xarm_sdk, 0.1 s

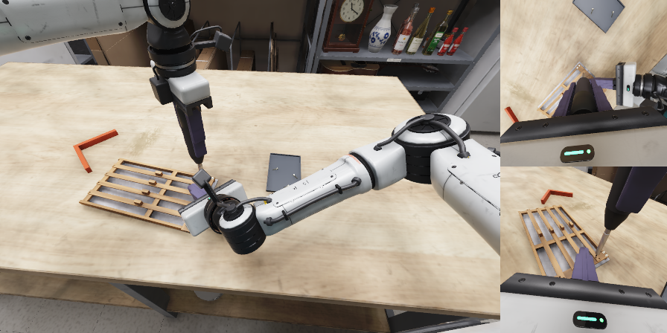R 502 74 40, 75 40 -53, 47 -88 0, 0. L 522 46 173, 0 0 -100, -88 -47 0, 36. Base. Camera 148 -13 500, 66 -11 -74, -16 -99 0
right.set_servo_cartesian([502.0, 74.1, 40.2, 179.8, -57.9, 28.1])
right.set_gripper_position(0)
left.set_servo_cartesian([522.2, 46.1, 172.6, -179.8, 0.2, -62.1])
left.set_gripper_position(241)
base.move(0.0, 0.0, 0.0)

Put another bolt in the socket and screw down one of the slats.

right.set_servo_cartesian([501.1, 73.1, 36.4, 179.9, -57.3, 27.9])
left.set_servo_cartesian([522.0, 45.1, 172.1, -179.8, 0.2, -62.1])
left.set_gripper_position(175)
